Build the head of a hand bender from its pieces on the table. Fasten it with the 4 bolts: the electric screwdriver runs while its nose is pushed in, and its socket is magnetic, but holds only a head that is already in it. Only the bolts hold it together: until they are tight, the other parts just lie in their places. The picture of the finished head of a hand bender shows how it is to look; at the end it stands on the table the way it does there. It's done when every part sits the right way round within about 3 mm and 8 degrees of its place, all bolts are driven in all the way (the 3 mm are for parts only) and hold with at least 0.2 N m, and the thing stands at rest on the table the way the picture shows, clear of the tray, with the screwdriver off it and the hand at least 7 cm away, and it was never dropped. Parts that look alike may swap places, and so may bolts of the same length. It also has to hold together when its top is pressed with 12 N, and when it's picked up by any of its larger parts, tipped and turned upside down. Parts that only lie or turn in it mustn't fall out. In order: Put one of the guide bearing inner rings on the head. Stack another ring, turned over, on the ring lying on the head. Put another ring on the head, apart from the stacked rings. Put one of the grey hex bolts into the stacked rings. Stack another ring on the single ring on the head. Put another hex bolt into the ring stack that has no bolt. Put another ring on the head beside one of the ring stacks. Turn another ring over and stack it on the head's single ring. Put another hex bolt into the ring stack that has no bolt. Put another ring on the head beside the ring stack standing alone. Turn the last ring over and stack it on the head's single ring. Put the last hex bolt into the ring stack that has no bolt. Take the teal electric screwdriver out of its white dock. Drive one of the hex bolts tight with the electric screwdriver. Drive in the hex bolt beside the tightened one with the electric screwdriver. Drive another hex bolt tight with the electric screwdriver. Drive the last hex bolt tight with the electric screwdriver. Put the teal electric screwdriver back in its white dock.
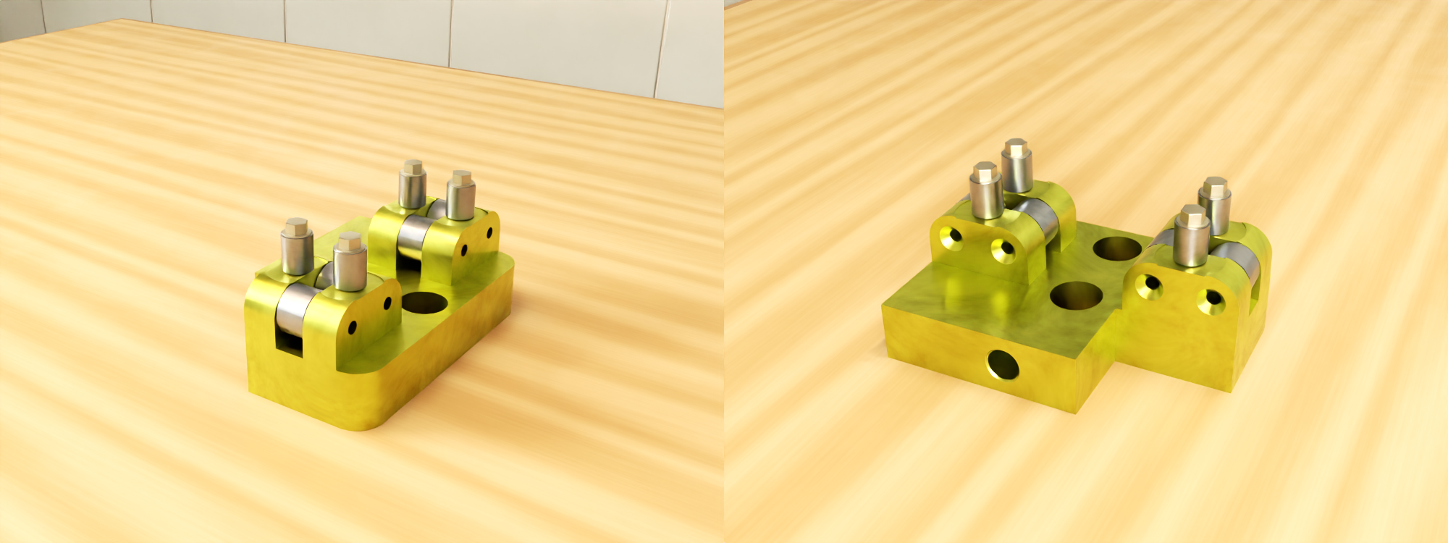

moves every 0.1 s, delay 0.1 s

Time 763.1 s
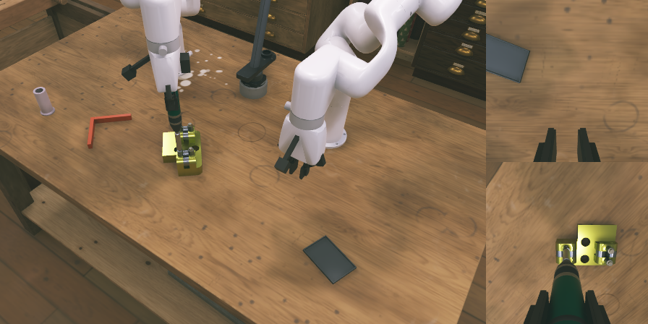C546 R458678469500600501488499599035e440607574 L538698428500600500417500556021e609611505

hold
hold
hold
hold
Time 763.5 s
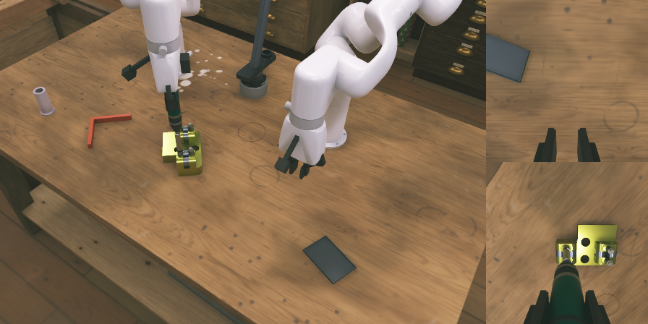C546 R458678469500600501488499599035e440607574 L538698428500600500417500556021e609611505

hold
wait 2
R499505502
R499506502
R500507502
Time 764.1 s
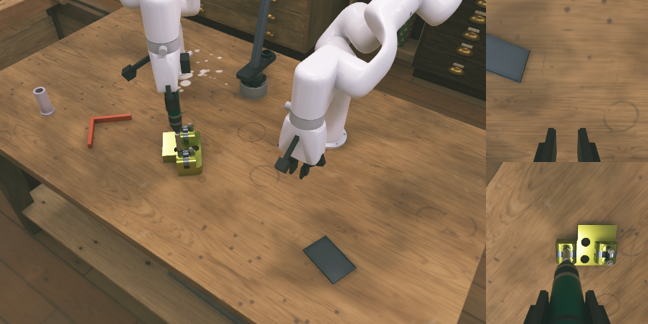C546 R458678469500600501488499599035e440607574 L538698428500600500417500556021e609611505

R500507501
R500507501
R499507502
R499508502
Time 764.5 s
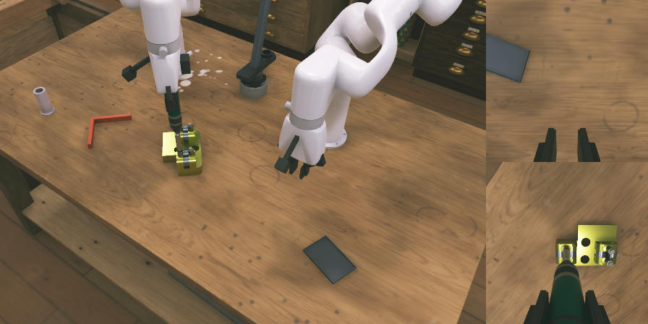C546 R458678469500600501488499599035e440607574 L538698428500600500417500556021e609611505

hold
hold
R500508502
hold
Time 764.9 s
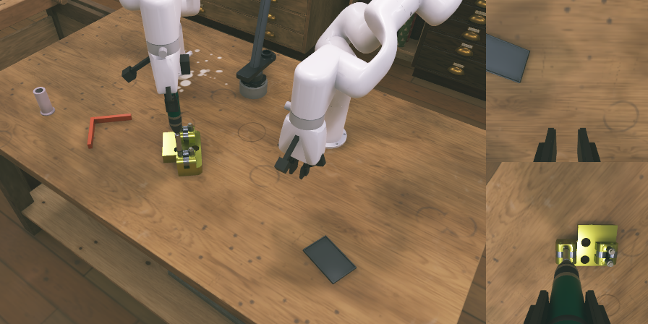C546 R458679469500600501488499599035e440607574 L538698428500600500417500556021e609611505

R500508502
hold
R499508502
R499508502
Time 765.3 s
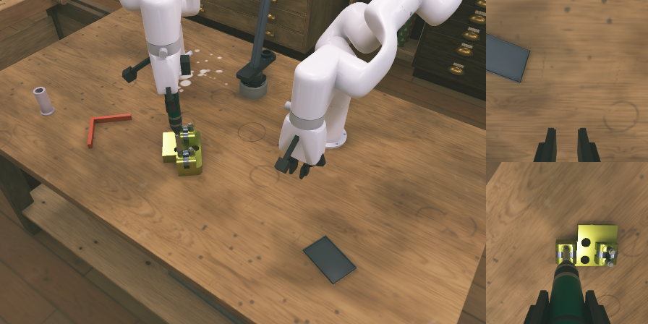C546 R458679469500600501488499599035e440607574 L538698428500600500417500556021e609611505

R499508502
R500508502
hold
R500508502
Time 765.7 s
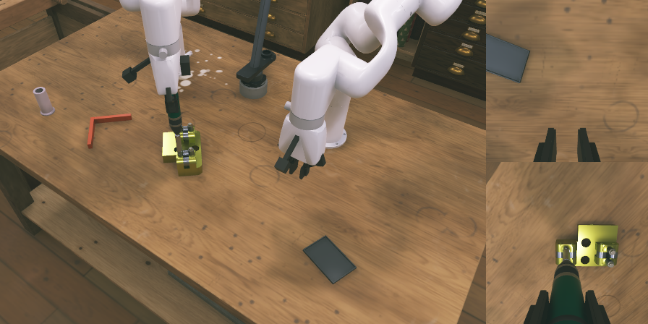C546 R458679469500600501488499599035e440607574 L538698428500600500417500556021e609611505

R500508502
hold
R499508502
hold
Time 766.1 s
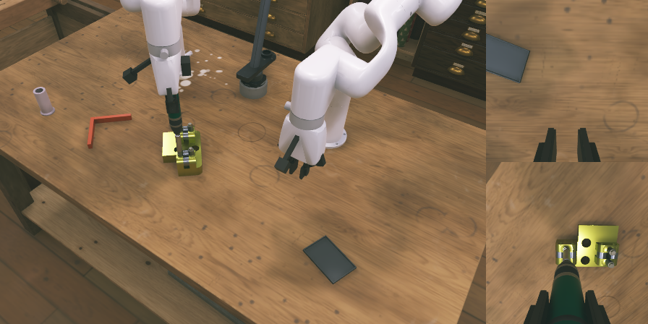C546 R459680469500600501487499599035e440607574 L538698428500600500417500556021e609611505

R499509502
hold
R499509502
hold
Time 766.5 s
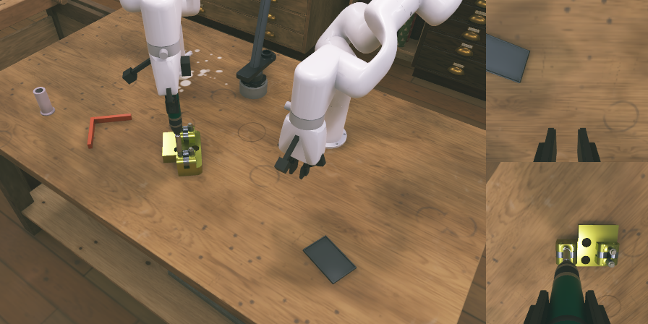C546 R459680469500600501488499599035e440607574 L538698428500600500417500556021e609611505

hold
hold
hold
hold
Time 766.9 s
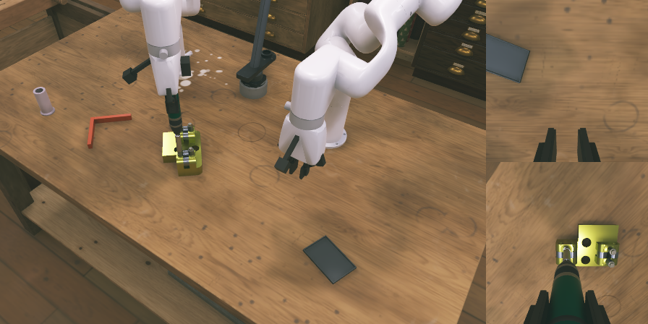C546 R459680469500600501488499599035e440607573 L538698428500600500417500556021e609611505

hold
hold
hold
hold
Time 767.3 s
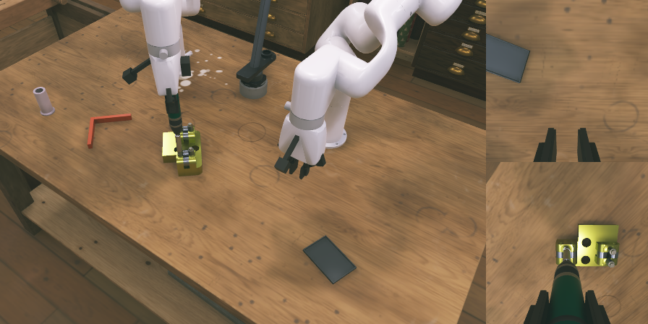C546 R459680469500600501488499599035e440607573 L538698428500600500417500556021e609611505

hold
hold
hold
hold
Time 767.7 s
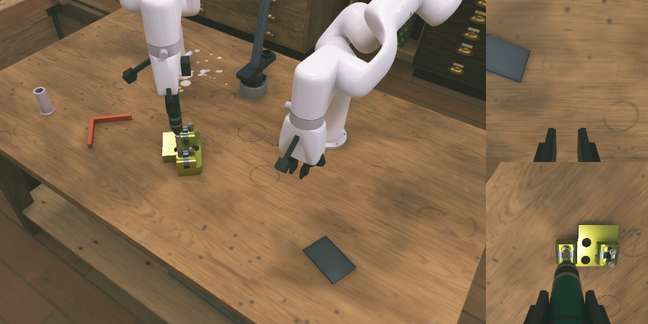C546 R459680469500600501488499599035e440607573 L538698428500600500417500556021e609611505

hold
hold
hold
hold
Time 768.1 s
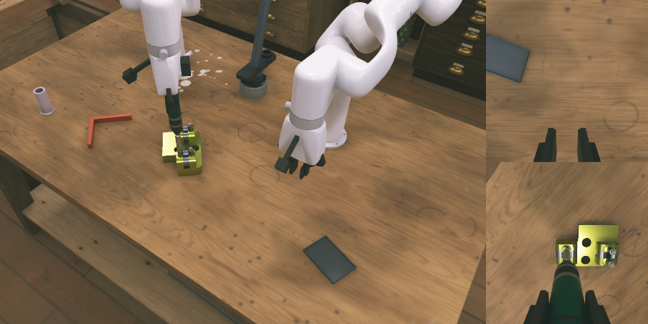C546 R459680469500600501488499599035e440607573 L538698428500600500417500556021e609611505

hold
hold
hold
hold
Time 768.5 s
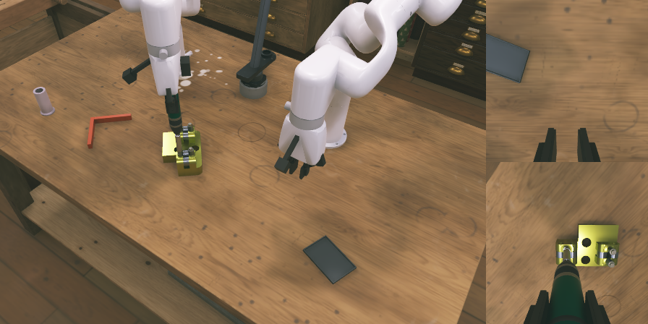C546 R459680469500600501488499599035e440607573 L538698428500600500417500556021e609611505

hold
hold
hold
hold
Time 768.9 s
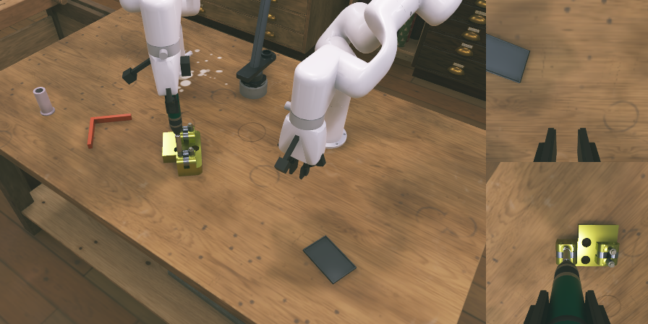C546 R459680469500600501488499599035e440607573 L538698428500600500417500556021e609611505

hold
hold
hold
hold
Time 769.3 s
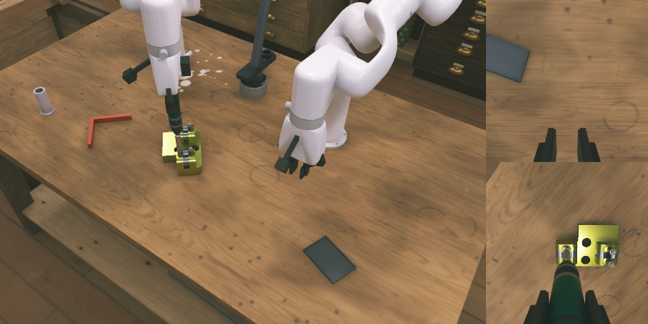C546 R459680469500600501488499599035e440607573 L538698428500600500417500556021e609611505

hold
hold
hold
hold
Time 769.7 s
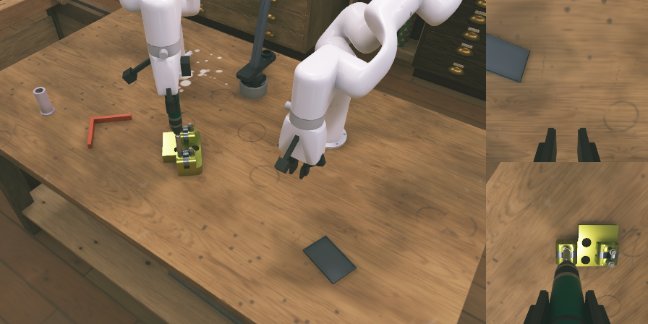C546 R459680469500600501488499599035e440607573 L538698428500600500417500556021e609611505

hold
hold
hold
R499508502
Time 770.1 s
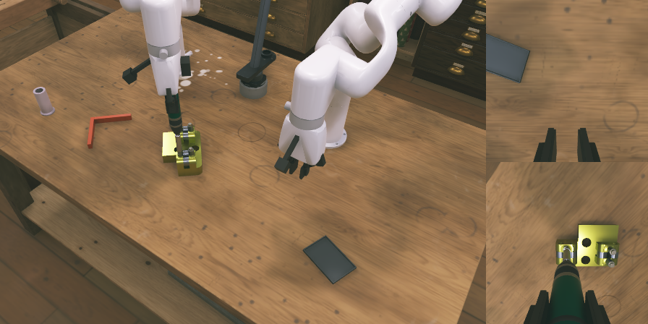C546 R459680469500600501488499599035e440607573 L538698428500600500417500556021e609611505

R499503502
R499495503
R496482504
R492471506
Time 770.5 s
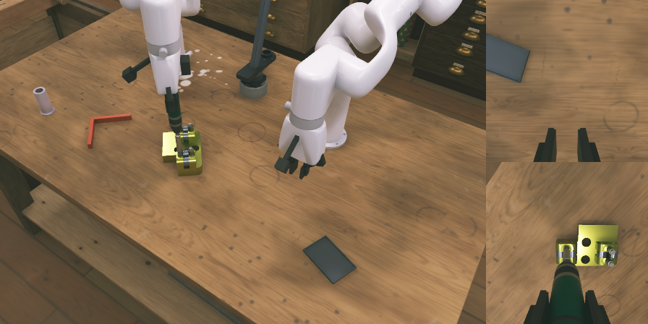C546 R458679469500600501488499599035e440607574 L538698428500600500417500556021e609611505

R481462510
R471471515
R459482520
R456492524
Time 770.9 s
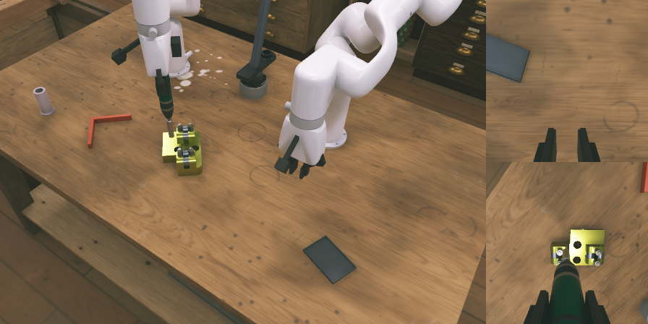C546 R451667474500600502488498599035e439605578 L538698428500600500417500556021e609611505

R455497527
R454498527
R453498527
R454499527
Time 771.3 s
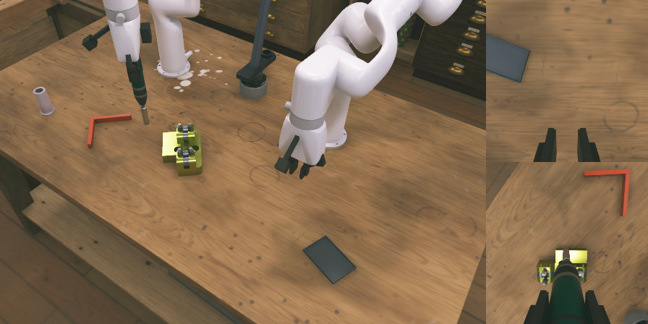C546 R432665484500600502488498599035e437602590 L538698428500600500417500556021e609611505

R452498527
R452497526
R452499526
R454499526
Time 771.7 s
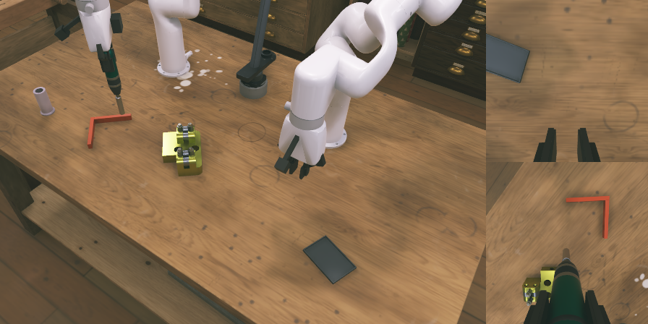C546 R412665495500600502488498599035e436601598 L538698428500600500417500556021e609611505

R455500526
R452499526
R453499526
R453499526
